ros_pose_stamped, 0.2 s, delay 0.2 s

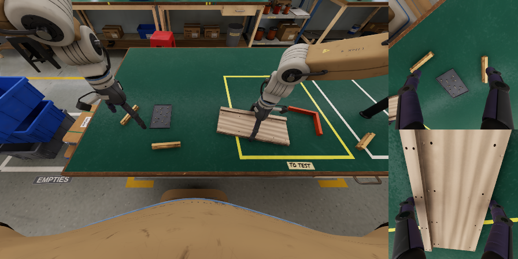R 447 -264 15, 6 -1 -100, -97 22 -6, 126, tips 0 -82 142, 0 79 143. L 389 240 141, -1 0 -100, 50 87 0, 126, tips 0 75 146, 0 -74 147. Base. Head 0 57. Camera 100 0 510, 54 0 -84, 0 -100 0
right_pose: {position: {x: 0.4466, y: -0.2645, z: 0.0153}, orientation: {x: -0.626, y: 0.779, z: -0.025, w: 0.021}}
right_gripper: {position: 0.1261}
right_thumb: {thumb_x: 0.0000, thumb_y: -0.0816, thumb_z: 0.1423}
right_index: {index_x: 0.0000, index_y: 0.0792, index_z: 0.1434}
left_pose: {position: {x: 0.3886, y: 0.2402, z: 0.1413}, orientation: {x: -0.258, y: -0.966, z: 0.001, w: 0.004}}
left_gripper: {position: 0.1261}
left_thumb: {thumb_x: 0.0000, thumb_y: 0.0746, thumb_z: 0.1460}
left_index: {index_x: 0.0000, index_y: -0.0741, index_z: 0.1465}
base: {forward: 0.0000, left: 0.0000, turn_left: 0.000}
head: {pan: 0.001, tilt: 0.996}

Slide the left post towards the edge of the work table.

right_pose: {position: {x: 0.4466, y: -0.2646, z: 0.0163}, orientation: {x: -0.626, y: 0.779, z: -0.025, w: 0.021}}
right_gripper: {position: 0.1241}
right_thumb: {thumb_x: 0.0000, thumb_y: -0.0675, thumb_z: 0.1475}
right_index: {index_x: 0.0000, index_y: 0.0606, index_z: 0.1503}
left_pose: {position: {x: 0.3886, y: 0.2403, z: 0.1412}, orientation: {x: -0.258, y: -0.966, z: 0.001, w: 0.004}}
base: {forward: 0.0000, left: 0.0001, turn_left: 0.000}
